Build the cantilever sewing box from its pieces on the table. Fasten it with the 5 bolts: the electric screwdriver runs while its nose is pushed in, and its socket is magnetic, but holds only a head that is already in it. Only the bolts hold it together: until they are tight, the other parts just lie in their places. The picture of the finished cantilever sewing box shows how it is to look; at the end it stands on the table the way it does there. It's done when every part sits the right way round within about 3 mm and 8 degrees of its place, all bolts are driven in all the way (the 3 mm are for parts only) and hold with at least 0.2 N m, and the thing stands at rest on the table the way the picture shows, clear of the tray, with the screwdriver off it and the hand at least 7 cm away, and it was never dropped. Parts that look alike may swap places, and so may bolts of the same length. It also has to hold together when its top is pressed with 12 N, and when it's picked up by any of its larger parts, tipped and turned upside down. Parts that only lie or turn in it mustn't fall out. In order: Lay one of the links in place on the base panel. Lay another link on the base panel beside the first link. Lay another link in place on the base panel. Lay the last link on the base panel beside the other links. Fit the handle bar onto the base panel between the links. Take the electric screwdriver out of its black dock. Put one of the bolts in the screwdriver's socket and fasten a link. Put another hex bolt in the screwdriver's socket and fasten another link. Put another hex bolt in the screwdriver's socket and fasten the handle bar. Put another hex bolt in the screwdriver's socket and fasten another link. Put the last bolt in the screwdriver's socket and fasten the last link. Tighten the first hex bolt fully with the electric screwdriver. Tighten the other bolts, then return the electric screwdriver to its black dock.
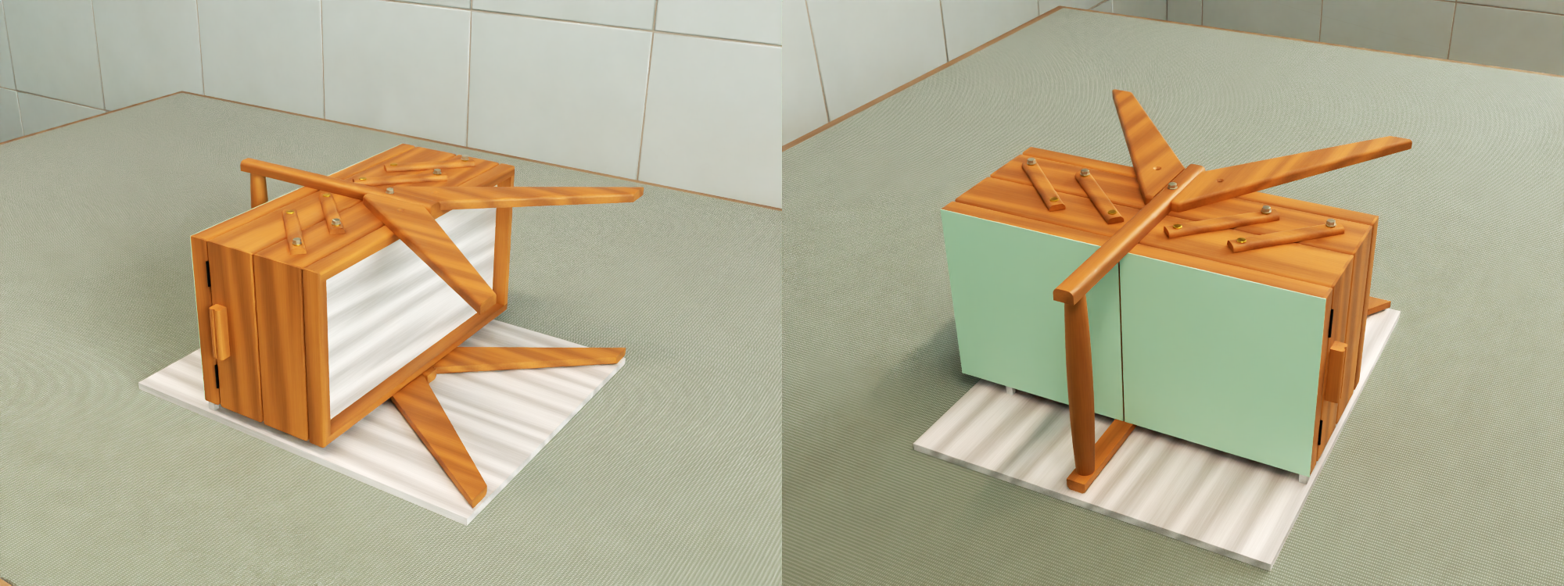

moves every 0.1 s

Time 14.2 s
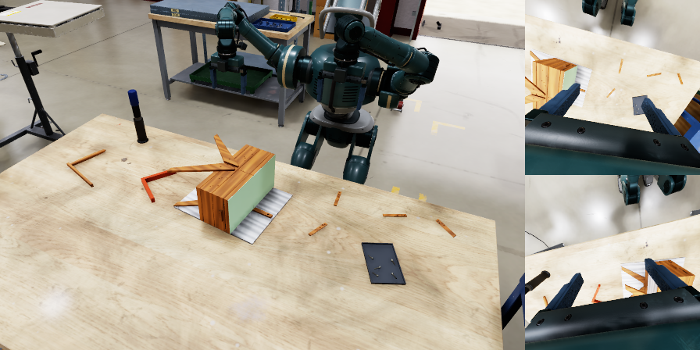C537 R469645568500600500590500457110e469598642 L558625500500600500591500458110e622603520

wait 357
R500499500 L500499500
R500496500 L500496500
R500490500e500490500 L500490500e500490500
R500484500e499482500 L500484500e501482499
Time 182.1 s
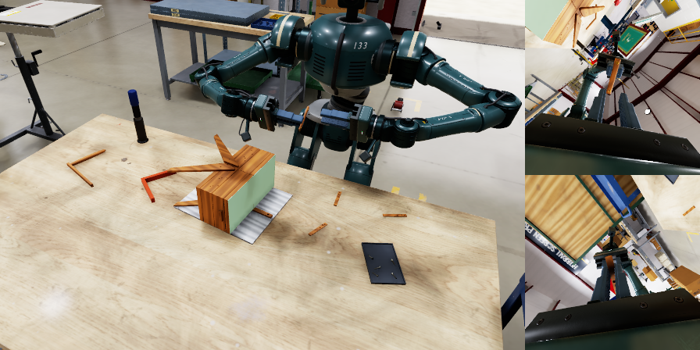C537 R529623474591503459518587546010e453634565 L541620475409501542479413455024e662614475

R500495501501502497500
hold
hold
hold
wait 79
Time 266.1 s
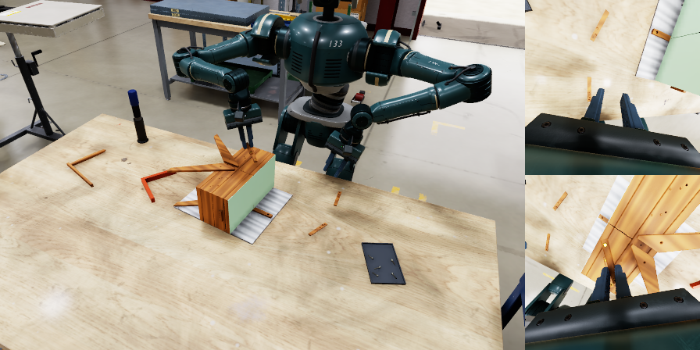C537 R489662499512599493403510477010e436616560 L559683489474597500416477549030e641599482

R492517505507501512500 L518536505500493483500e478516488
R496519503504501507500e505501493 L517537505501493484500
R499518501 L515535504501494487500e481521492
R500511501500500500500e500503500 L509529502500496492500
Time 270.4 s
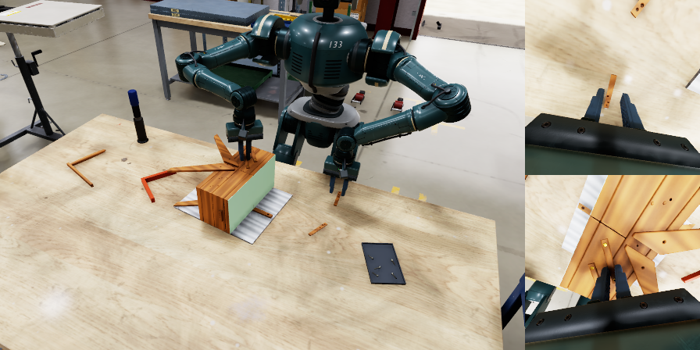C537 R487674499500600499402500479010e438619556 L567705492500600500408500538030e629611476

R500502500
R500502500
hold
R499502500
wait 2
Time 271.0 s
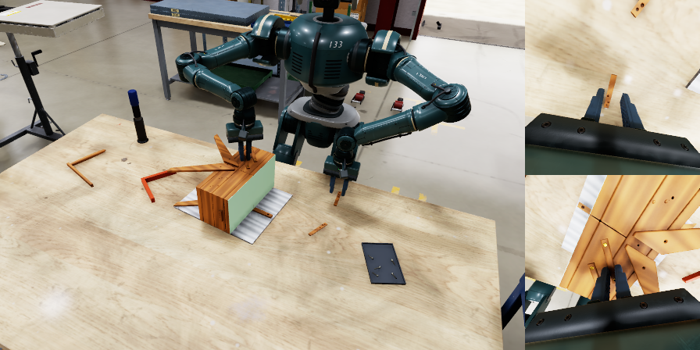C537 R487675500500600500402500479010e438619557 L567705492500600500408500538030e629611476

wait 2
R499500499
R499499499500500500514
R499498499500500500507
hold
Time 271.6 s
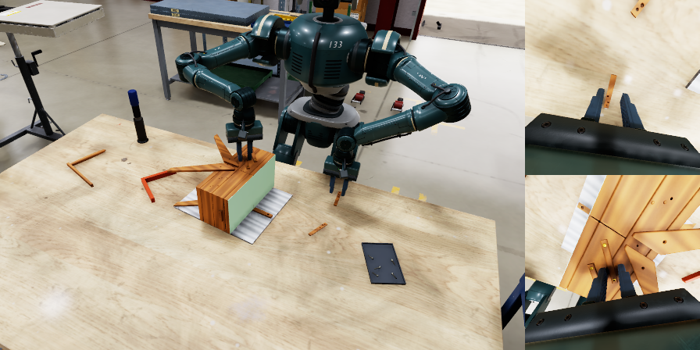C537 R487674499500600500402500479023e438619557 L567705492500600500408500538030e629611476

hold
R500499500
R500492500
R500483500
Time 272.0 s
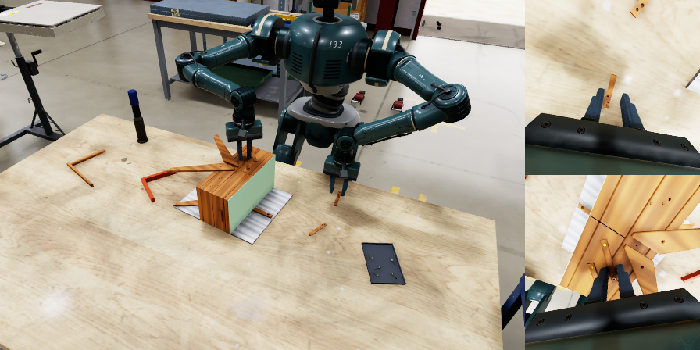C537 R487673499500600500402500479017e438618556 L567705492500600500408500538030e629611476

R500481501
R500483501
R500489500
hold
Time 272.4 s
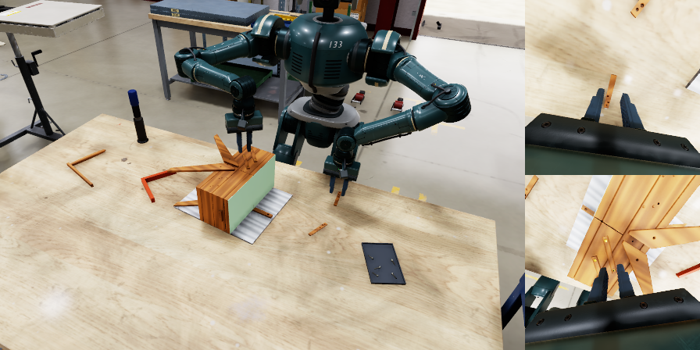C537 R487666500500600500402500479017e438615556 L567705492500600500408500538030e629611476

hold
hold
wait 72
L501504500
L503512499499500500500
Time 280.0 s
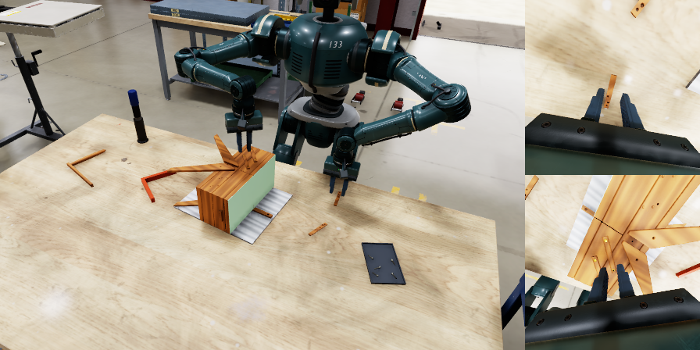C537 R487666500500600500402500479017e438615556 L567705492500600500408500538030e629611476

L504517499e505516503
L503517499
L502514499
L500509500
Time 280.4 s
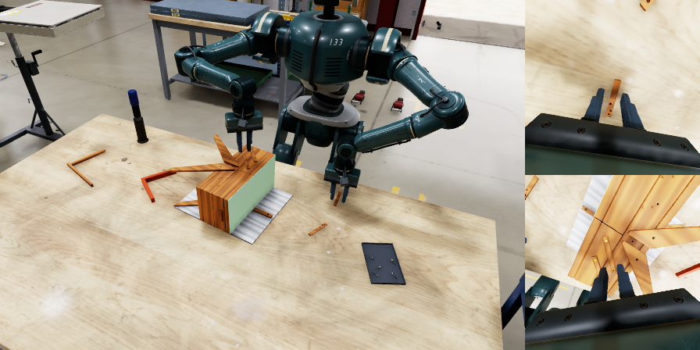C537 R487666500500600500402500479017e438614556 L568712491500600499408501538030e630617477

L500504500
L500502500
hold
hold
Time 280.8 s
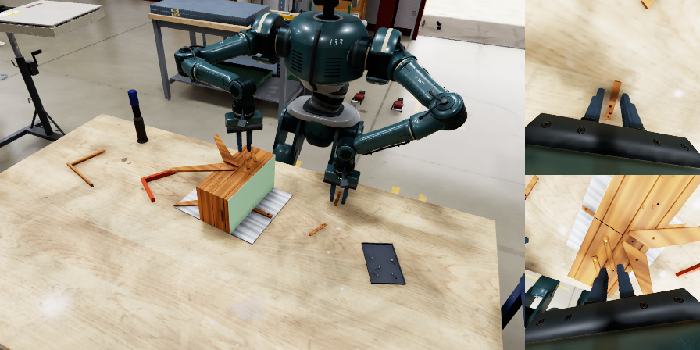C537 R487666500500600500402500479017e438614556 L568714491500600499408501538030e629617477

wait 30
L500500500500500500470
hold
hold
hold
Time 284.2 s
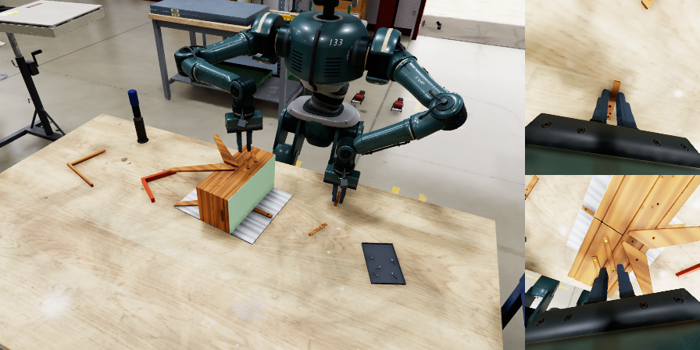C537 R487666500500600500402500479017e438614556 L568714491500600499408501538011e629617477

hold
hold
R500499500499500499506 L500495500
R502497498497500496500 L500485501500501501500
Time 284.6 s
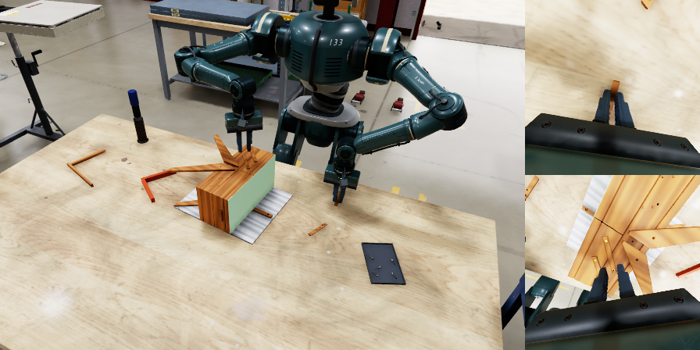C537 R487665499500600499402500479022e438614557 L568713491500600499408501538010e629617477

R504494497495499492500 L495476500500502504500
R506491496493498488500 L488471499500504509500
R507489496492498486500 L482470497500506513500
R508488497491498485500 L480472497500506515500
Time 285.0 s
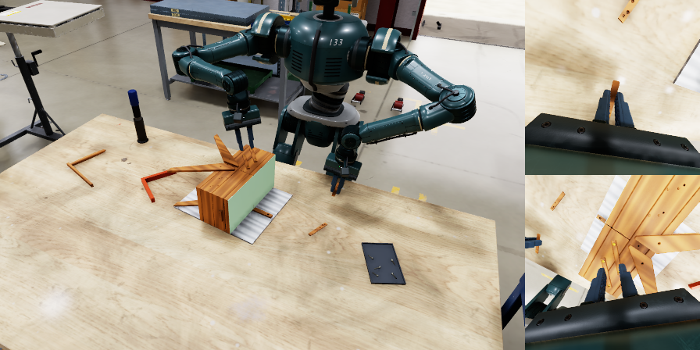C537 R489662498517598490404514476023e434616563 L564701491488599499411489544010e636612479

R508488496491498485500 L478474496500507515500e515490506
R507487495491499485500e493506518 L478474495500507516500
R507487495491498485500 L479475495500507516500e514493506
R508488496491498485500 L479474497500507516500
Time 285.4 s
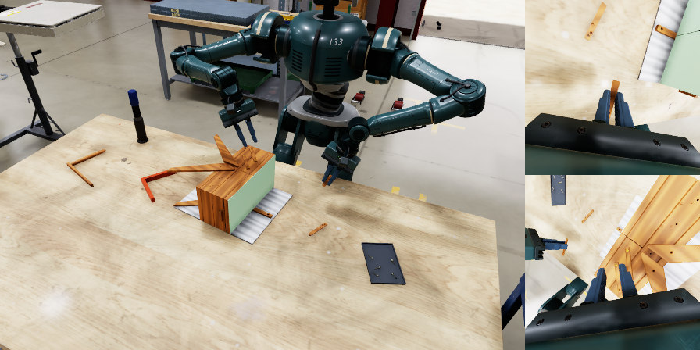C537 R492656496539589478410532470023e431619571 L554690489465593501421469553010e642609482

R507485496491498485500 L478471497499507516500
R507487497491498485500 L479472497499507516500
R507487496491498485500 L479473496500507516500
R507486495491498485500 L479472496500507517500e506496504
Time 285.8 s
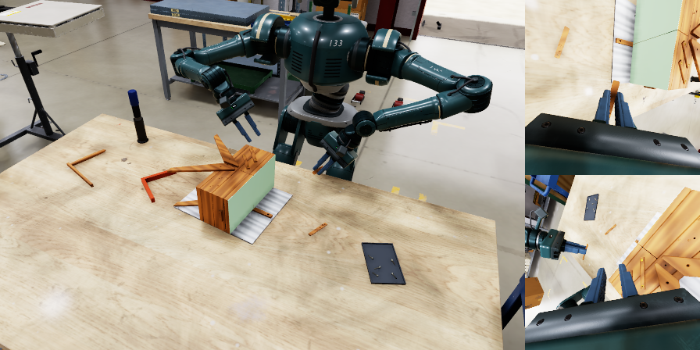C537 R496650495559574468420547462023e429623578 L544677487443582506437452561010e647607484

R507485495491498485500 L480472496500507517500
R506486497491499485500 L480472497500507516500
R506486497491499485500 L480472497500507516500
R506485497491498484500 L479470497500507516500
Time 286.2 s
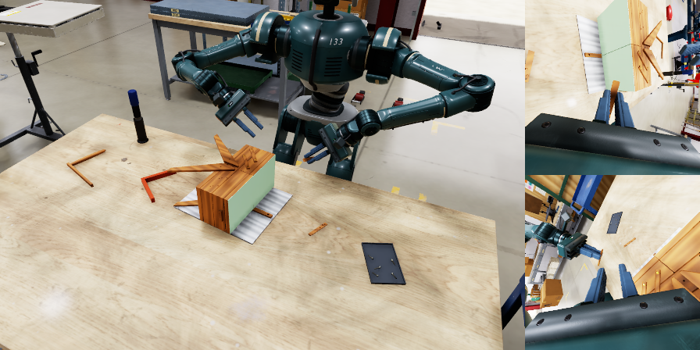C537 R498644493574554460433558453023e430628583 L535664486426566513457439567010e648607485

R505485497491498485500 L480470497500507516500
R504485497490498485500 L481470497499507516500
R505484498490498485500 L481471497499507517500
R506484498491498485500 L481471497500507517500
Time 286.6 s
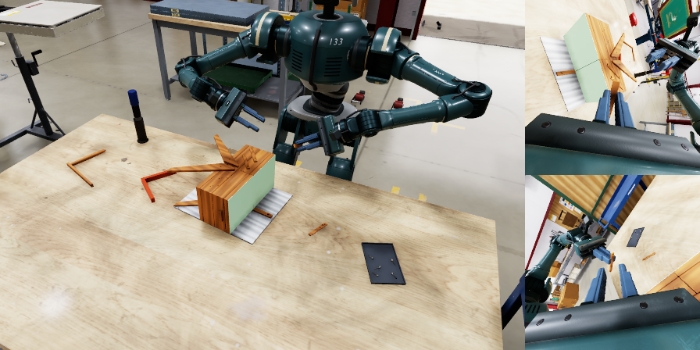C537 R500637492585529457449564442023e431635586 L526651484414546521481432571010e647613485

R506485497492498485500 L482471497500507516500
R505486498492498486500 L483471498499507516500
R503488499493499488500 L483470499499507516500
R501491499495499491500 L482471498500507516500
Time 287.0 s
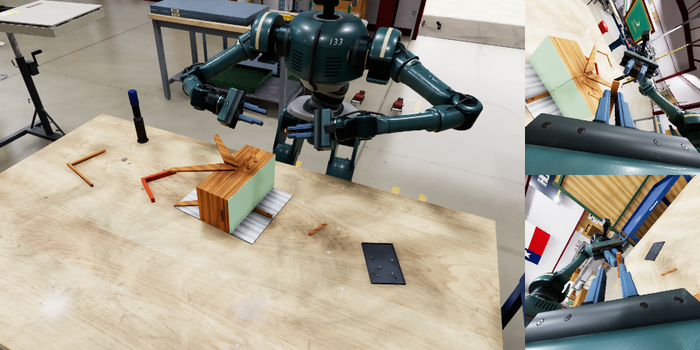C537 R502631491590505457464565433023e435643586 L519638483408525531505431572010e642622484

R501494499497499495500 L481472498500507516500
R501498500498500498500 L482473498500507515500
L486477498500506513500
R500500500 L491484498500504509500
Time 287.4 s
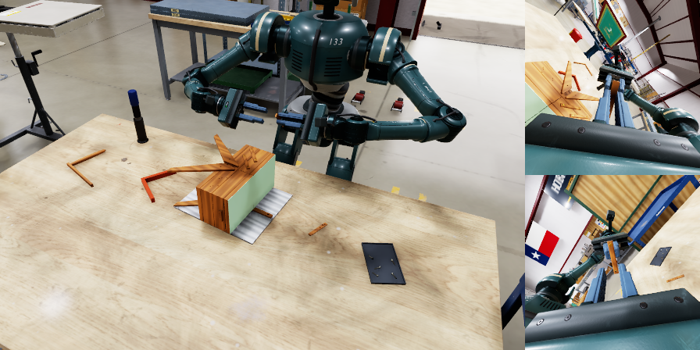C537 R502629491590499457468565431023e437645585 L511626482409504540528435570010e633631482

L496492499500502505500
L499497500500500502500
hold
hold
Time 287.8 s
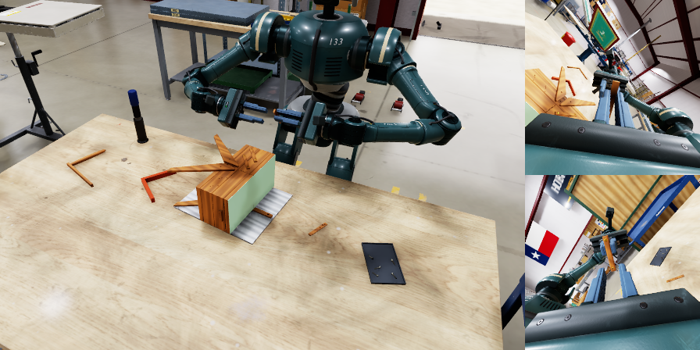C537 R502629491590500457467565431023e437645585 L510624482409500542532436570010e631633482

hold
hold
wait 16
R503500499
R511500495
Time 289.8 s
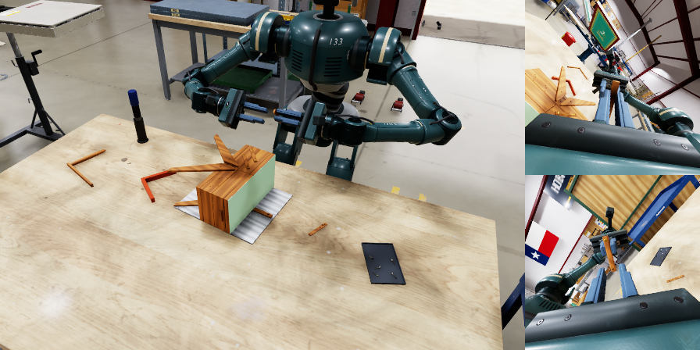C537 R504629490590500457467565431023e437645585 L510624482409500542532436570010e631633482

R518500492
R520500491
R518501492
R513500494
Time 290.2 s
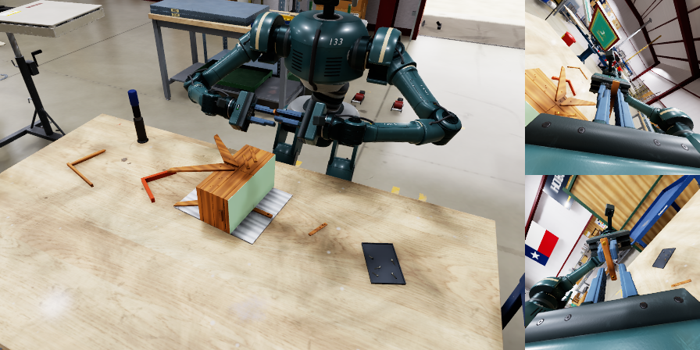C537 R511629487590500457468565431023e439646580 L510624482409500542532436570010e631633482

R507500496
R503500499
hold
hold
R500500500500500500476
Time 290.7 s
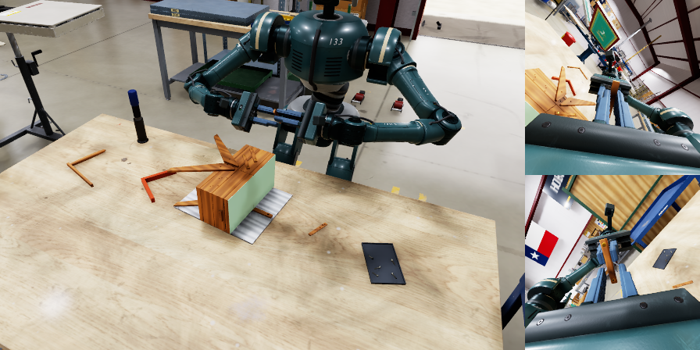C537 R513629486590500457468565431023e440647578 L510624482409500542532436570010e631633482

hold
hold
hold
hold
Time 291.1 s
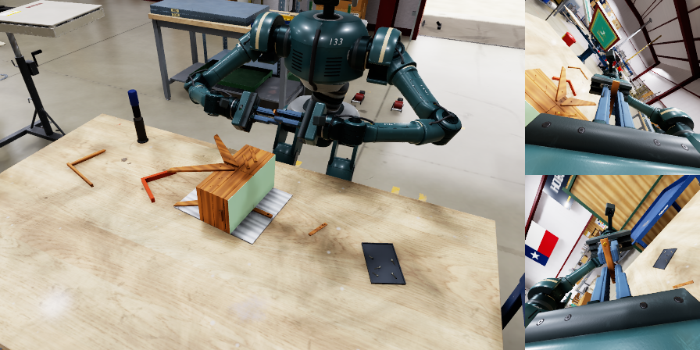C537 R513629486590499457468565431010e440647578 L510624482409500541532436570010e631633482

hold
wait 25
L500500500500501500516
hold
hold
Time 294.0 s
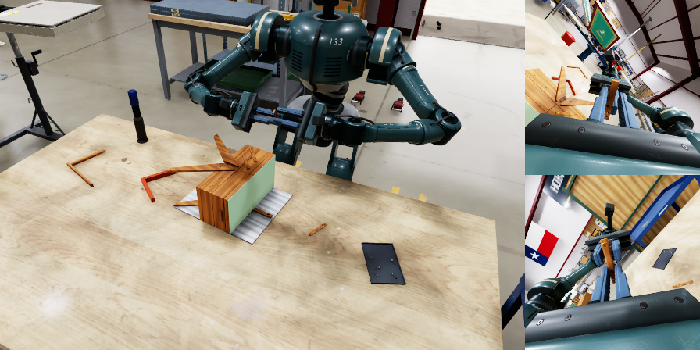C537 R513629486590500457467565431010e440647578 L510624482409500542532436570025e631633482

L500500500
R496500502 L504500498
R487500507500499502500 L513501494
R483502508499496505500 L520506490500499497504
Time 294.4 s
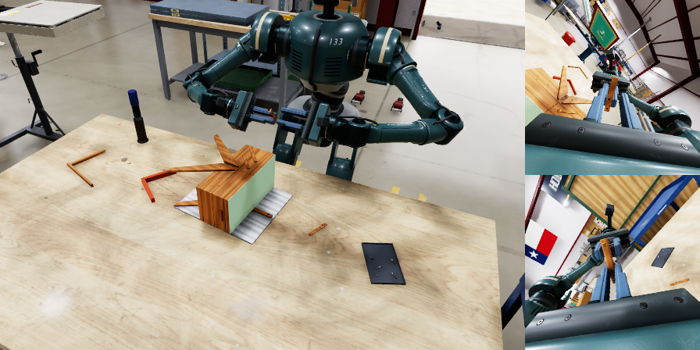C537 R509630488591502458467564430010e439646580 L514625480409501542532436570027e633633483

R486507503498493509500 L521515488498498492500
R490511498497491513500 L518524487497497487500
R492512496496490515500 L512530489497497484500
R491512496496490515500 L508531491496496483500
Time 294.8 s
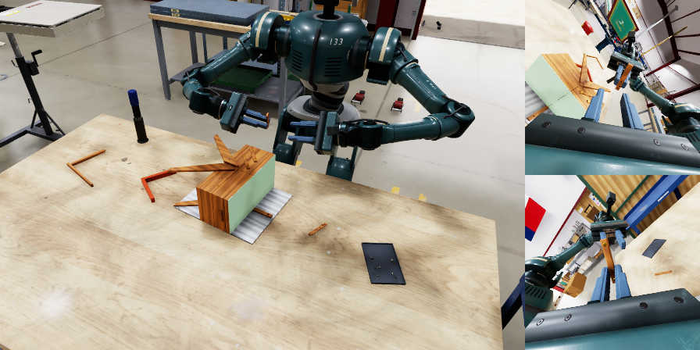C537 R505634487594518471466553423010e438642575 L521636475410521537515434574030e639627484

R490512496496490515500 L508531491496496483500e505480496
R490513496496490516500e499485482 L509530491496496483500
R490513497496490516500 L509530491496496482500
R490512497496490515500 L509531492496497482500
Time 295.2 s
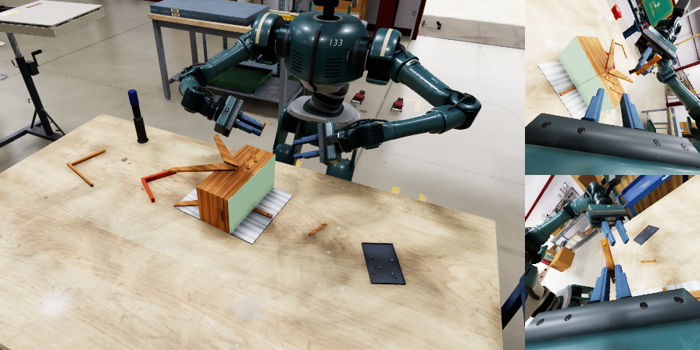C537 R500640486591538483467540414010e438636567 L525649472416546530494438578030e641619482

R489513497496491515500 L510531491496497483500
R488513497496491515500 L510530491496496483500
R488513496496490515500 L511529491496496483500
R488512495496490515500 L511529491496496483500
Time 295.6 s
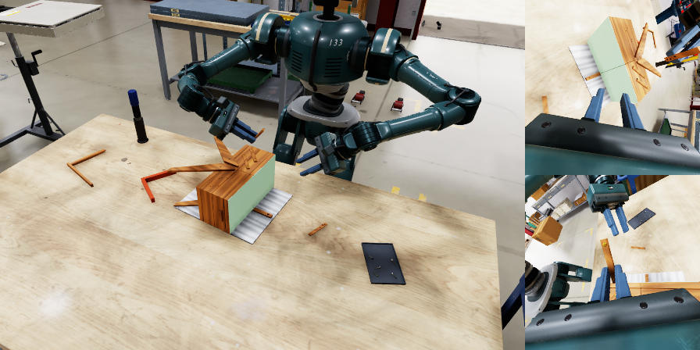C537 R495645484582557493473527408010e439630561 L529663467430568522474447580030e638615480

R489512496496490515500 L511529490496496483500
R489512496496490515500 L511529490496497483500
R488513496496490516500 L512528490496497482500
R488513496496490516500 L512527490496496482500
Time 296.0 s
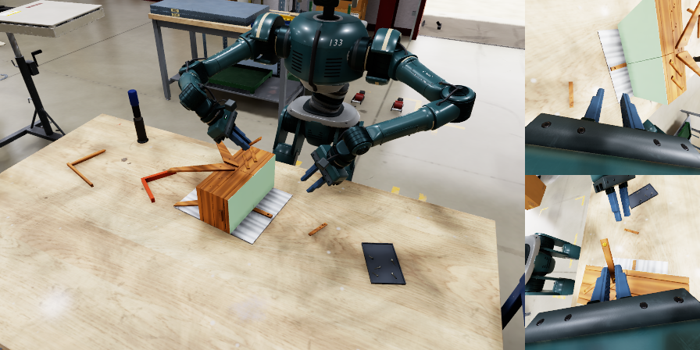C537 R490651482566575501483516403010e441625555 L535675463449585514457461581030e633612478

R487512496496491515500 L512528491496496483500
R487512496496491515500 L511528491496496483500
R487512495496490515500 L510528491496496483500
R488511494496490515500 L510528491496496483500
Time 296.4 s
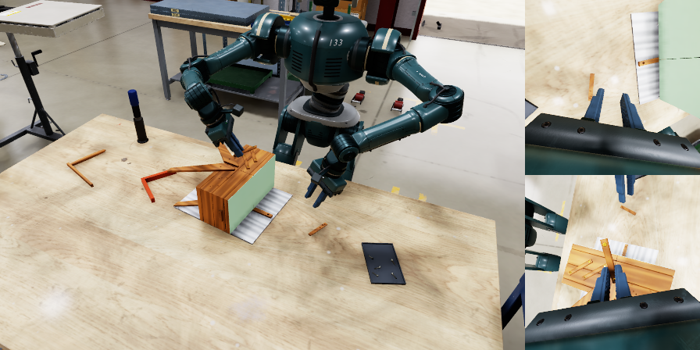C537 R484656480547588504495508400010e443621551 L540688459472596507444478580030e624611475

R488510494496490515500 L511528491496497483500
R486510495496490515500 L511526491496497483500
R486510494496490515500 L511525491496496484500
R486509494496491515500 L509524493497497488500
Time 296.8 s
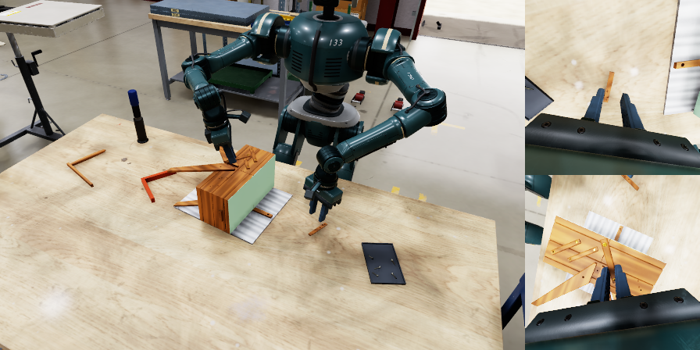C537 R478661477525597504509502400010e446618547 L544699455496600500437497577030e613612473

R487509494496491515500 L504522497498499494500e485506500
R488511494496490515500 L501516500499500498500
R488513493496490514500 L500508500
R490516494497493511500
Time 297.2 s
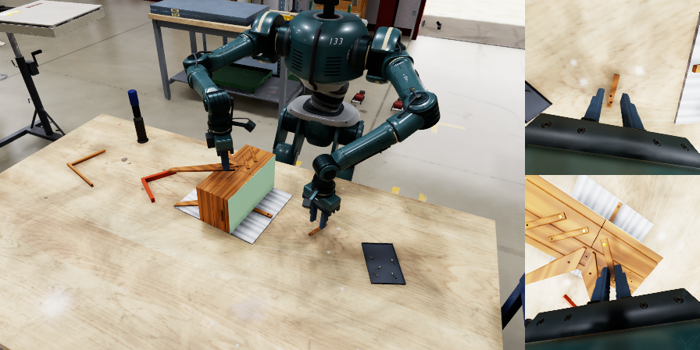C537 R472666474503600500523500403010e447616545 L545705454500600499436501577030e609615473

R494519497499497506500
R498517499500499502500
R500509500
hold
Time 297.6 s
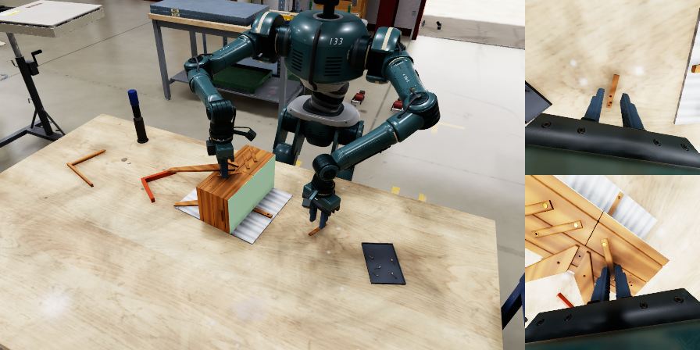C537 R471672474500600500525500403010e448618545 L545705454500600499437500577030e609615473

hold
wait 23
R500501500
R500503500
R499505501
